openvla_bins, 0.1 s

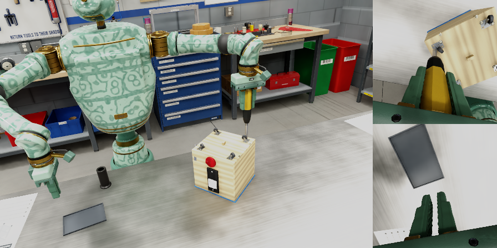R -423 223 870, 9 88 46, 26 42 -87, 9. L 222 -68 976, 8 88 47, -96 19 -20, 28. Base. Camera 730, -9 -88 -46

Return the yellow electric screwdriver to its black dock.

128 128 128 128 128 128 22 124 122 124 128 128 128 0 128 128 128
